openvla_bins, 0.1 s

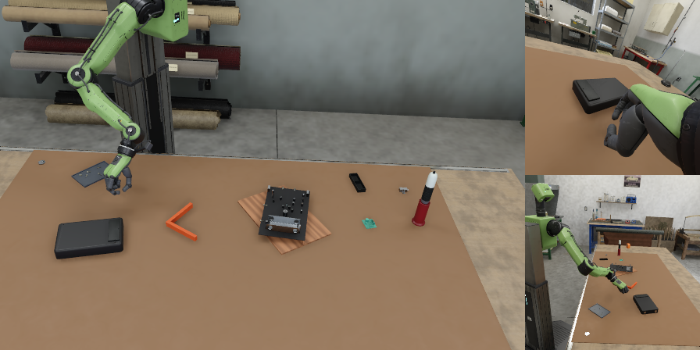R -504 67 1742, 7 93 35, -63 32 -71, 3, tips 18 33 106, 18 60 108, 6 43 74, -10 40 66. Base. Camera 1953, 4 -80 -60

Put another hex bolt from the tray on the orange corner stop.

117 123 142 131 127 130 9 128 128 128 128 128 128 128 128 128 128 128 128 128 128 128
